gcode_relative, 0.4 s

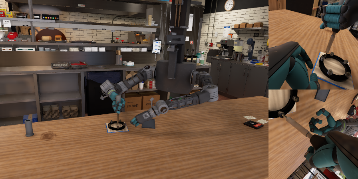R 748 -134 168, 85 45 -28, -53 75 -40, 0, tips 37 65 102, 20 36 71, 6 37 70, -9 33 65. L 638 -76 58, -18 -69 -71, -97 25 0, 5, tips 18 -32 106, 18 -62 107, 7 -43 74, -10 -40 66. Base. Camera 1716 474 623, -86 -44 -27, -46 88 3

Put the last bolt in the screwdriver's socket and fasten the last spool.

T1 G91 G1 X1.2 Y3.4 Z-1.1
T1 M100 (index) -0.7 0.0 -1.0
T2 G91 G1 X0.0 Y0.0 Z0.0 A0.0 B0.0 C0.0 S5.5
